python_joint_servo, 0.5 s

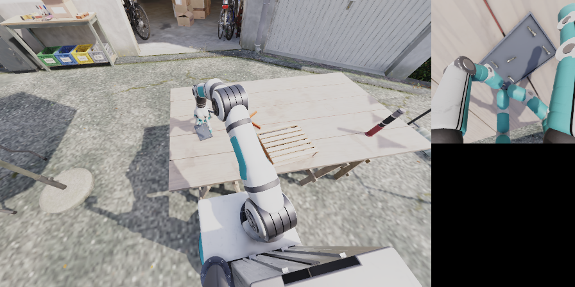R joints -11 55 67 0 57 -83, 723 130 836, 0 0 -100, -7 100 0, 11, tips 0 -14 131, 99 -32 140, 8 11 131, -8 10 131, -99 -32 140. Torso joints 637. Base. Head -11 55. Camera 15 174 1573, 57 -11 -82, -18 -98 0
arm.servo_j([-0.193, 0.962, 1.178, 0.001, 1.000, -1.450])
arm.gripper.move(0.011)
arm.move_thumb(0.000, -0.014, 0.131)
arm.move_index(0.099, -0.032, 0.140)
arm.move_middle(0.008, 0.011, 0.131)
arm.move_ring(-0.008, 0.010, 0.131)
arm.move_little(-0.099, -0.032, 0.140)
torso.move(0.637)
base.move(0.000, 0.000, 0.000)
head.move(-0.185, 0.954)

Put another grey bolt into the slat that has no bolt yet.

arm.servo_j([-0.193, 0.962, 1.177, 0.002, 1.000, -1.452])
arm.gripper.move(0.014)
arm.move_thumb(0.000, -0.015, 0.133)
arm.move_index(0.113, -0.037, 0.129)
arm.move_middle(0.009, 0.012, 0.132)
arm.move_ring(-0.009, 0.012, 0.132)
arm.move_little(-0.113, -0.037, 0.129)
